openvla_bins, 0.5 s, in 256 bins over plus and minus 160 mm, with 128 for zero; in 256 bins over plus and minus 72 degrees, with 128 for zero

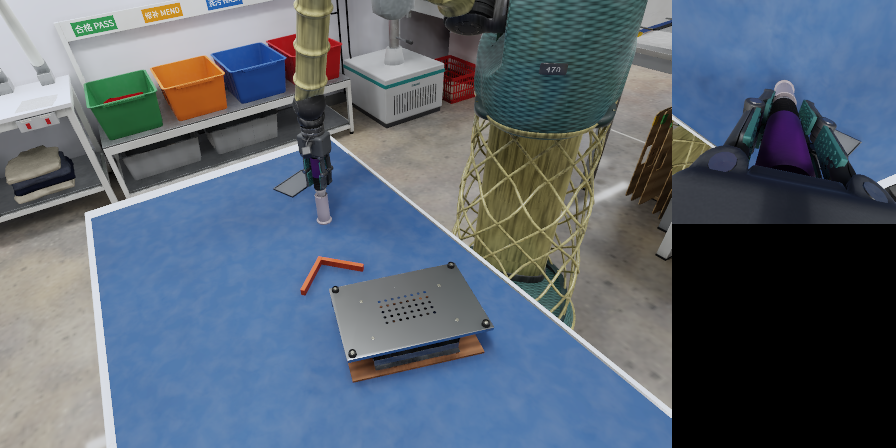R -50 -133 1278, 9 80 60, -86 -24 44, 35. Base. Camera 831, -9 -78 -61

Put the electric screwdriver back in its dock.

128 130 130 128 128 128 136 128 128 128
